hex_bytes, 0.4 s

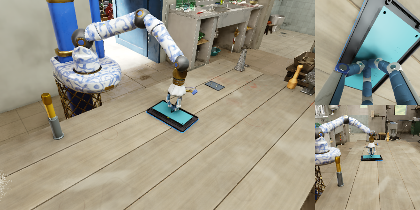R 117 636 900, -5 100 -3, -66 -5 -75, 0, tips 0 -5 144, 8 3 144, -7 3 144. Base. Camera 679, 2 57 82, 100 -4 0

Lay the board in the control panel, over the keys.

800800800800800800FFF80078582787083D83378D846830800800800
